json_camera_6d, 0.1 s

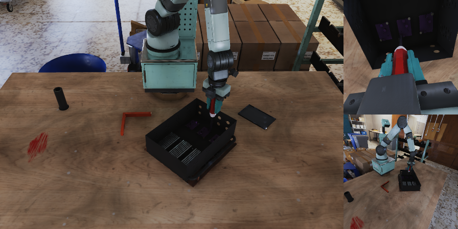R 168 -28 1115, 1 72 69, -73 -47 50, 27. Camera 897, 0 -74 -67
{"arm": {"position": [0.168, -0.028, 1.115], "rotation": [-0.681, 0.507, -0.528, -0.732, -0.466, 0.497], "gripper": 0.027}}

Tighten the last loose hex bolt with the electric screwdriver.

{"arm": {"position": [0.168, -0.026, 1.117], "rotation": [-0.682, 0.508, -0.526, -0.732, -0.467, 0.497], "gripper": 0.000}}
